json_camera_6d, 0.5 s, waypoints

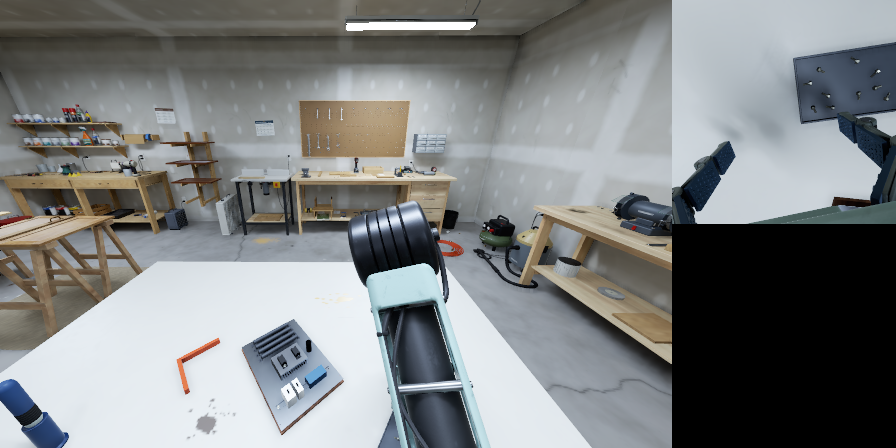R 195 464 653, 0 93 37, -48 33 -82, 138. Base. Camera 718, 0 -93 -38
{"arm": {"position": [0.195, 0.464, 0.653], "rotation": [0.880, 0.178, -0.441, -0.475, 0.329, -0.816], "gripper": 0.138}, "base": [0.000, 0.000, 0.000]}

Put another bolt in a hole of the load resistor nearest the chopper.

{"arm": {"position": [0.194, 0.464, 0.651], "rotation": [0.880, 0.179, -0.440, -0.475, 0.331, -0.815], "gripper": 0.138}, "base": [-0.096, 0.000, -0.001]}
